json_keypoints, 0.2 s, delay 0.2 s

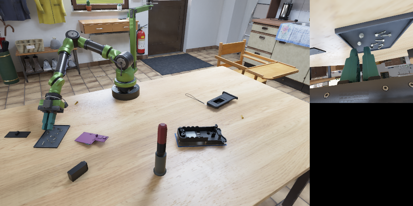R -177 -455 33, 20 -74 -65, 97 26 1, 12. Camera 453 -982 584, -22 83 -52, 96 28 3
{"arm": {"points": [-201.1, -366.3, 111.1, -192.0, -458.6, 33.3, -161.5, -450.4, 33.6]}}

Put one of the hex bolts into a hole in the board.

{"arm": {"points": [-200.7, -367.2, 98.9, -191.6, -459.6, 21.2, -161.1, -451.4, 21.4]}}
